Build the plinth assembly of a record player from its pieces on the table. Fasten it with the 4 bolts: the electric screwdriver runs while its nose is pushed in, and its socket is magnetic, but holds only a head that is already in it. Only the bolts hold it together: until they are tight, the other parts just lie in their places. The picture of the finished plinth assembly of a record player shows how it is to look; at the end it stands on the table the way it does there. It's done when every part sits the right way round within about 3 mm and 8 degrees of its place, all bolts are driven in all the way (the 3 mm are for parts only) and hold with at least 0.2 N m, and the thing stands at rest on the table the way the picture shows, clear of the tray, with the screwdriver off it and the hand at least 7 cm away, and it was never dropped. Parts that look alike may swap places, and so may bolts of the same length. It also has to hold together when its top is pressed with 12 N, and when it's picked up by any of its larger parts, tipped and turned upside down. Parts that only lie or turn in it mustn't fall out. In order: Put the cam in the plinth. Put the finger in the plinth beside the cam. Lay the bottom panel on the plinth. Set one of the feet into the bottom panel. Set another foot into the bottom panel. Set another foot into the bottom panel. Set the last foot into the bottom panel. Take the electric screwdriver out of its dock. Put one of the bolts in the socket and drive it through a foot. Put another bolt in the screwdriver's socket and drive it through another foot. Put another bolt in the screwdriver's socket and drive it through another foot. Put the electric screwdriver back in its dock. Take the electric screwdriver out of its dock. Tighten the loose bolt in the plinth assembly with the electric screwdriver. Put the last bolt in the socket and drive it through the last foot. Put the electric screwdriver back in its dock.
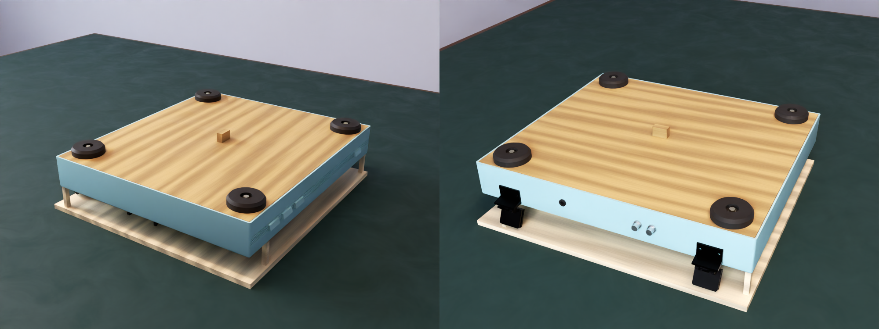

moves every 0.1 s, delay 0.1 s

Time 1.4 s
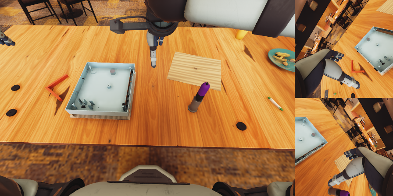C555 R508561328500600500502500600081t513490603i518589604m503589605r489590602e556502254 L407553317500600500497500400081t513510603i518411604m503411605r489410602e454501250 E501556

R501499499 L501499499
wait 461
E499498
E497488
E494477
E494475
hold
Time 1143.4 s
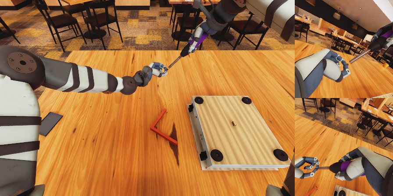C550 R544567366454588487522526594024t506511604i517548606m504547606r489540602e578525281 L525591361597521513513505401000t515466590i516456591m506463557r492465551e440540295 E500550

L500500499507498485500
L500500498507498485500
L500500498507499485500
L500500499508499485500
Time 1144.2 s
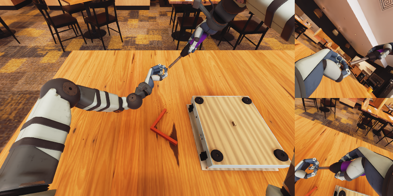C550 R544567366454588487522526594024t506511604i517548606m504547606r489540602e578525281 L526590362595475518523517404000t515466590i516456591m506463557r492465551e444567304 E500550

L500498498501500498500
hold
hold
hold
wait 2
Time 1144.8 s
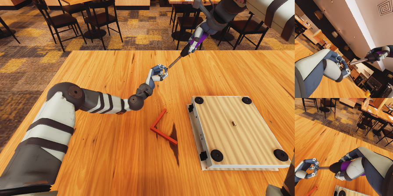C550 R544567366454588487522526594024t506511604i517548606m504547606r489540602e578525281 L526590361594471518524518405000t515466590i516456591m506463557r492465551e446571305 E500550

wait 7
Li500502500
hold
hold
Li500502499
hold
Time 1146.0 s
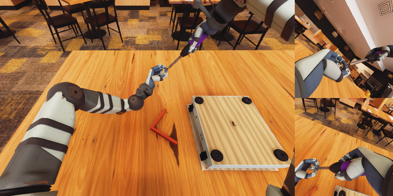C550 R544567366454588487522526594024t506511604i517548606m504547606r489540602e578525281 L526590361594471518524518405000t515466590i516456592m506463557r492465551e446571305 E500550

Lt500498498
hold
hold
Lt500498499
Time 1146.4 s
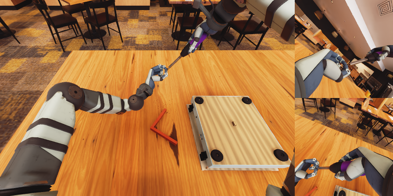C550 R544567366454588487522526594024t506511604i517548606m504547606r489540602e578525281 L526590361594471518524518405000t515466590i516456592m506463557r492465551e446571305 E500550

hold
hold
hold
hold
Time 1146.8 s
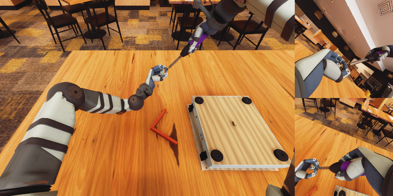C550 R544567366454588487522526594024t506511604i517548606m504547606r489540602e578525281 L526590361594471518524518405000t515466590i516456592m506463557r492465551e446571305 E500550

hold
Li501503498
hold
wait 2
Rt505524496
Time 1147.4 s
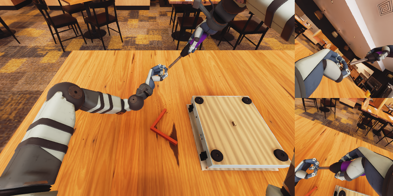C550 R544567366454588487522526594024t506511604i517548606m504547606r489540602e578525281 L526590361594471518524518405000t515466590i516456592m506463557r492465551e446571305 E500550

hold
hold
hold
hold
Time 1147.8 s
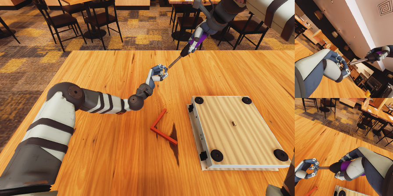C550 R544567366454588487522526594024t506511604i517548606m504547606r489540602e578525281 L526590361594471518524518405000t515466590i516456592m506463557r492465551e446571305 E500550

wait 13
Lt500498500
hold
hold
hold
hold
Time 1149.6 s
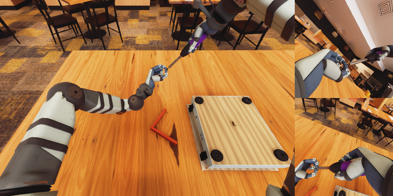C550 R544567366454588487522526594024t506511604i517548606m504547606r489540602e578525281 L526590361594471518524518405000t515466591i516456592m506463557r492465551e446571305 E500550

hold
hold
hold
hold
Rt504525496
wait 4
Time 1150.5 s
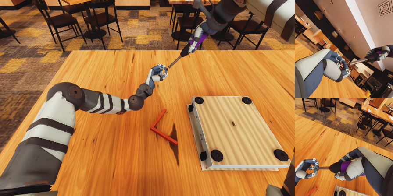C550 R544567366454588487522526594024t506511604i517548606m504547606r489540602e578525281 L526590361594471518524518405000t515466591i516456592m506463557r492465551e446571305 E500550

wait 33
Lt501498498i500502499
hold
hold
hold
hold
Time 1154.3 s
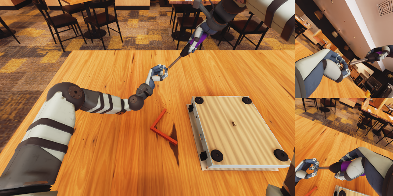C550 R544567366454588487522526594024t506511604i517548606m504547606r489540602e578525281 L526590361594471518524518405000t515466590i516456592m506463557r492465551e446571305 E500550

hold
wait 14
Lt500498499
hold
hold
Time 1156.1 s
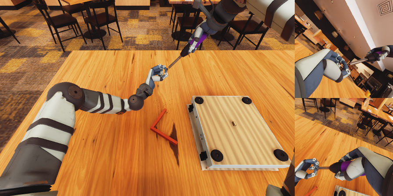C550 R544567366454588487522526594024t506511604i517548606m504547606r489540602e578525281 L526590361594471518524518405000t515466590i516456592m506463557r492465551e446571305 E500550

hold
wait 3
L500499499
L500498500503499503500
L500497500505499506500
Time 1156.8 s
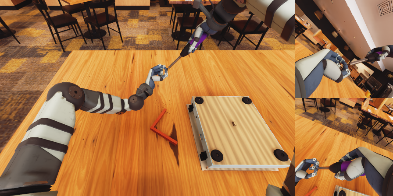C550 R544567366454588487522526594024t506511604i517548606m504547606r489540602e578525281 L526590362594472518524519405000t515466590i516456592m506463557r492465551e446571305 E500550

L500497500503499505500
hold
hold
hold
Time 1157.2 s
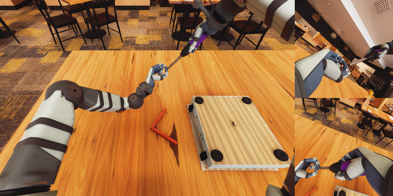C550 R544567366454588487522526594024t506511604i517548606m504547606r489540602e578525281 L526590362595476518524523406000t515466590i516456592m506463557r492465551e446570304 E500550

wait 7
Li500503498
hold
hold
hold
hold
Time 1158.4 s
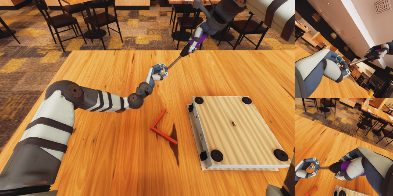C550 R544567366454588487522526594024t506511604i517548606m504547606r489540602e578525281 L526590362595476518524523406000t515467590i516456592m506463557r492465551e446570304 E500550

hold
Rt504525495
hold
hold
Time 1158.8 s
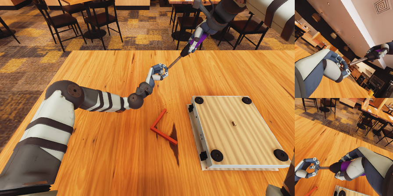C550 R544567366454588487522526594024t506511604i517548606m504547606r489540602e578525281 L526590362595476518524523406000t515467590i516456592m506463557r492465551e446570304 E500550

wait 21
L499499498501499499500
L499499497502495498500
L500499497503493497500
hold
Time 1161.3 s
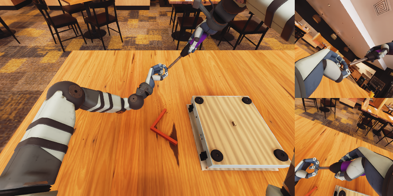C550 R544567366454588487522526594024t506511604i517548606m504547606r489540602e578525281 L526589362594475521527524407000t515467590i516456592m506463557r492465551e447571305 E500550

L500499498501498499500
L500498499
L501499499
L501499499
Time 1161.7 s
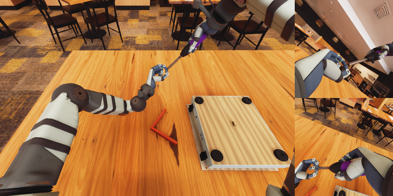C550 R544567366454588487522526594024t506511604i517548606m504547606r489540602e578525281 L526589362593473525532525409000t515467590i516456592m506463557r492465551e448573305 E500550

L501500499
hold
L500499499499500502500
L500497498497498508500
